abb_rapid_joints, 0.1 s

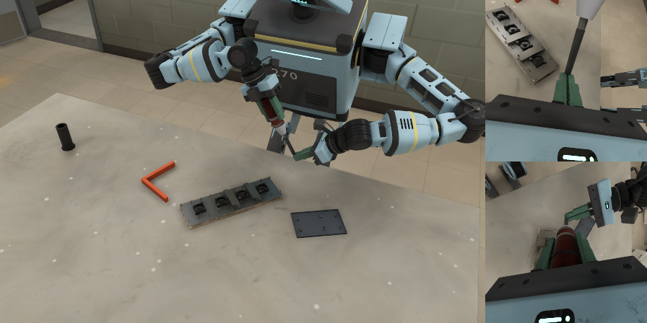R joints 107 26 -65 123 -90 82 -76, 383 15 247, 1 50 -86, 17 85 50, 36. L joints 92 62 -81 129 -80 41 -37, 383 100 123, 0 -78 -62, -100 -1 0, 2. Torso joints 387. Base. Camera 1352 357 921, -70 -32 -64, -42 91 0
T_ROB_R: MoveAbsJ [107.0,26.4,-64.7,122.9,-90.3,82.2,-76.3], vmax, fine, tool0;
T_ROB_R: g_MoveTo 36.2;
T_ROB_L: MoveAbsJ [92.3,61.9,-81.2,128.7,-80.3,40.7,-36.7], vmax, fine, tool0;
T_ROB_L: g_MoveTo 2.0;
Set_torso [387.2];
Set_base [0.0,0.0,0.0];

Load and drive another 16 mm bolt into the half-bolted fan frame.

T_ROB_R: MoveAbsJ [106.8,26.2,-64.9,122.8,-90.4,82.0,-76.2], vmax, fine, tool0;
T_ROB_R: g_MoveTo 26.7;
T_ROB_L: MoveAbsJ [91.8,62.2,-81.1,128.8,-80.0,39.9,-37.4], vmax, fine, tool0;
T_ROB_L: g_MoveTo 0.0;
